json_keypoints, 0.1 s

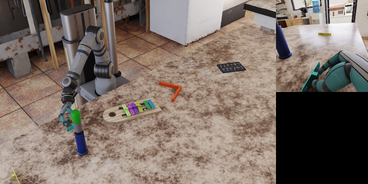R 359 -401 12, 77 4 -64, 4 -100 0, 9, tips 12 24 104, 13 55 105, 6 36 62. Base. Camera 1413 -851 967, -63 52 -58, 65 76 -3
{"arm": {"points": [266.6, -404.7, 89.2, 357.9, -386.0, 12.2, 359.1, -415.1, 12.1], "thumb": [12.4, 24.0, 104.1], "index": [12.7, 55.3, 105.1], "middle": [5.6, 36.2, 62.5]}, "base": [0.0, 0.0, 0.000]}

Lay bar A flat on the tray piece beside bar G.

{"arm": {"points": [266.6, -404.8, 89.3, 358.0, -388.8, 12.3, 359.0, -412.3, 12.2], "thumb": [12.4, 28.0, 104.1], "index": [12.7, 51.3, 105.1], "middle": [5.5, 36.3, 61.8]}}
